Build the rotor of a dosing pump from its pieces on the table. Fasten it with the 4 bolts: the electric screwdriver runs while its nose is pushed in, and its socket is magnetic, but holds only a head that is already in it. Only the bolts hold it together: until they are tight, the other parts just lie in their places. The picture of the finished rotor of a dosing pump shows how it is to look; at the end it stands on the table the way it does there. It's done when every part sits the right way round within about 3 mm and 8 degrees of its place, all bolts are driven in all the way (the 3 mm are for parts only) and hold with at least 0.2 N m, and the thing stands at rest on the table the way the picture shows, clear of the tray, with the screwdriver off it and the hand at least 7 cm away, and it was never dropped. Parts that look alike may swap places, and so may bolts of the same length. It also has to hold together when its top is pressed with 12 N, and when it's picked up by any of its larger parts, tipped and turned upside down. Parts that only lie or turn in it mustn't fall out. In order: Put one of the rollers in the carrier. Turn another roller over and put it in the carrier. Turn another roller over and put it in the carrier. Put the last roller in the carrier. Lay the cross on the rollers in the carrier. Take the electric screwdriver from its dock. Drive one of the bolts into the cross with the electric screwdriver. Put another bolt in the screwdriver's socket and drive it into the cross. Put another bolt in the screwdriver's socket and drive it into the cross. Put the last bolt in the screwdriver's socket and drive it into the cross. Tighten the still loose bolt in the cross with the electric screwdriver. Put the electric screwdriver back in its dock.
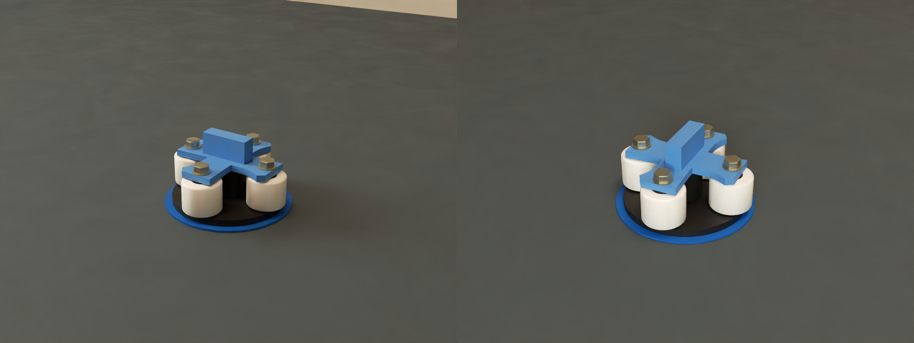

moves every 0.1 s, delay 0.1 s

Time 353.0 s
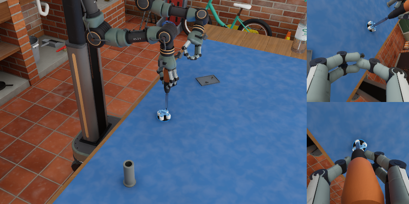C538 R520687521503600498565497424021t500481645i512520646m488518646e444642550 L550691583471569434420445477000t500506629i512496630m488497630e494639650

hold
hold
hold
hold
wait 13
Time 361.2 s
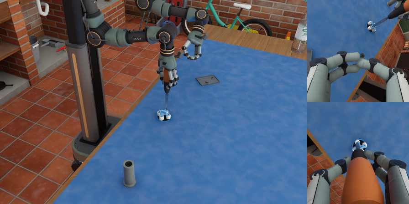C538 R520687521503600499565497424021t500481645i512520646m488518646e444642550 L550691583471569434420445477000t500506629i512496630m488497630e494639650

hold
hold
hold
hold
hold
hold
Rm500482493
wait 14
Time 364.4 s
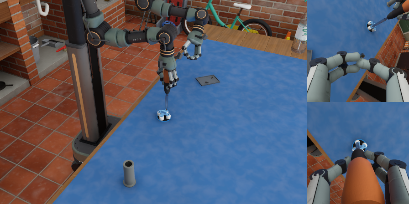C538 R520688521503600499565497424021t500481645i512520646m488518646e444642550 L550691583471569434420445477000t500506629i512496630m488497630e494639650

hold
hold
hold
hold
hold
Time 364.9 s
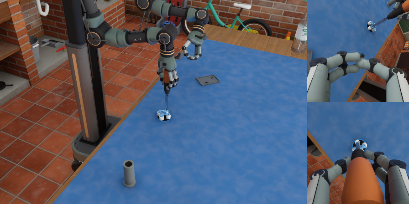C538 R520688521503600499565497424021t500481645i512520646m488518646e444642550 L550691583471569434420445477000t500506629i512496630m488497630e494639650

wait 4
R499497501
R499496501
R500496501
R500496501
hold
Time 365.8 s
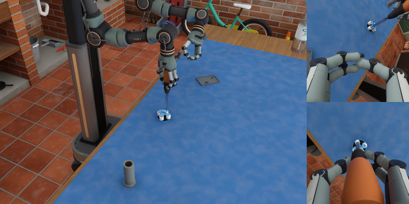C538 R520688521503600499565497424021t500481645i512520646m488518646e444642550 L550691583471569434420445477000t500506629i512496630m488497630e494639650

hold
hold
hold
hold
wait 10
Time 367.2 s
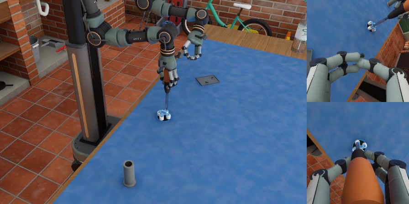C538 R520687521503600499565497424021t500481645i512520646m488518646e444642550 L550691583471569434420445477000t500506629i512496630m488497630e494639650

hold
hold
hold
hold
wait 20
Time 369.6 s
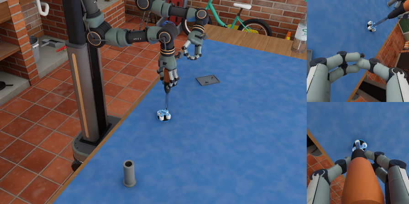C538 R520687521503600499565497424021t500481645i512520646m488518646e444642550 L550691583471569434420445477000t500506629i512496630m488497630e494639650

hold
hold
hold
hold
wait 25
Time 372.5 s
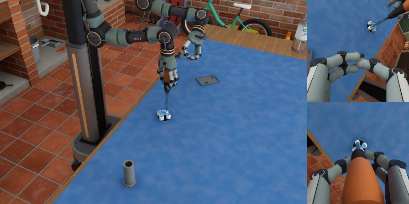C538 R520687521503600499565497424021t500481645i512520646m488518646e444642550 L550691583471569434420445477000t500506629i512496630m488497630e494639650

hold
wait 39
R498498500
hold
hold
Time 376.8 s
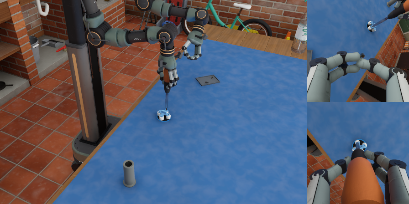C538 R520687521503600499565497424021t500481645i512520646m488518646e444642550 L550691583471569434420445477000t500506629i512496630m488497630e494639650

R499499500
hold
R499499500
R499499500
hold
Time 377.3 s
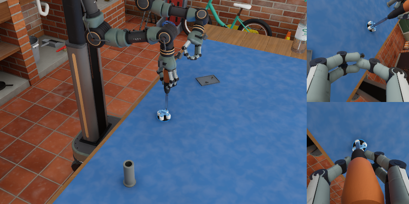C538 R520688521503600499565497424021t500481645i512520646m488518646e444642550 L550691583471569434420445477000t500506629i512496630m488497630e494639650

hold
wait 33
R500499501
hold
R499499500
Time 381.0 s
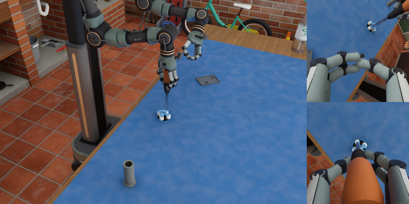C538 R520688521503600499565497424021t500481645i512520646m488518646e444642549 L550691583471569434420445477000t500506629i512496630m488497630e494639650

R498500500
hold
R499500501
R499500501
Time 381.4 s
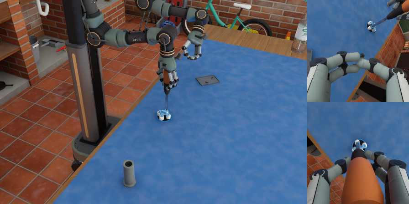C538 R520689521503600499565497424021t500481645i512520646m488518646e444642549 L550691583471569434420445477000t500506629i512496630m488497630e494639650

R499500501
R499500501
R499500500
R499500500
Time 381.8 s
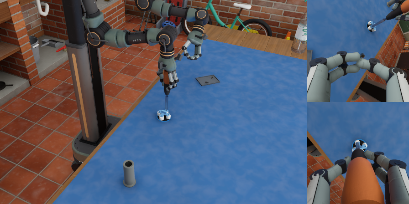C538 R520690521503600499565497424021t500481645i512520646m488518646e444642550 L550691583471569434420445477000t500506629i512496630m488497630e494639650

R499500500
hold
R499500501
hold
R499498500
R499498500
hold
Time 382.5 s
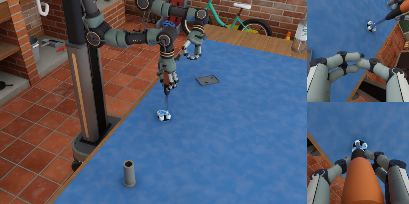C538 R520690521503600498565497424021t500481645i512520646m488518646e444642549 L550691583471569434420445477000t500506629i512496630m488497630e494639650

hold
hold
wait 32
R498500501
R498502501
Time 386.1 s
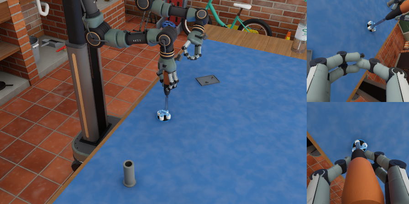C538 R520690521503600499565497424021t500481645i512520646m488518646e444642549 L550691583471569434420445477000t500506629i512496630m488497630e494639650

R498504501
R499505500
R499504500
hold
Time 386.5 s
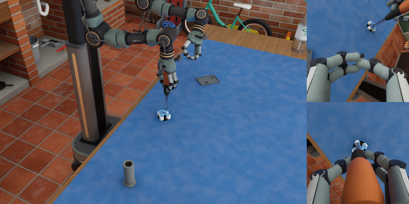C538 R520691521504600498565496424021t500481645i512520646m488518646e443642549 L550691584471569434420445477000t500506629i512496630m488497630e494639650

hold
hold
hold
hold
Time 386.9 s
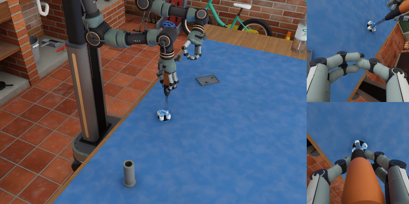C538 R520691521503600498565497424021t500481645i512520646m488518646e444642549 L550691583471569434420445477000t500506629i512496630m488497630e494639650

hold
hold
hold
hold
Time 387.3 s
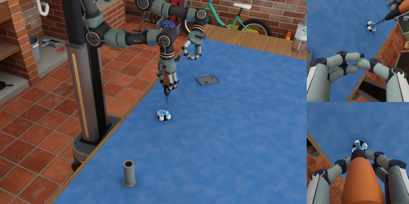C538 R520691521503600498565497424021t500481645i512520646m488518646e444642549 L550691583471569434420445477000t500506629i512496630m488497630e494639650

R498500501
R499498501
hold
hold
